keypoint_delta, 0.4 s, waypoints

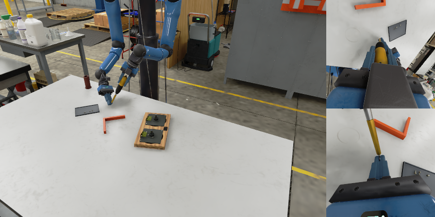R -347 759 1212, 37 57 -74, -69 -37 -63, 2. L -245 600 1191, -51 86 -10, -86 -50 8, 31. Base. Camera 791, 0 55 83, 100 -1 0

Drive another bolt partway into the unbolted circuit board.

R523512516459476466462477478 L501500501525515498472485503 B500500500
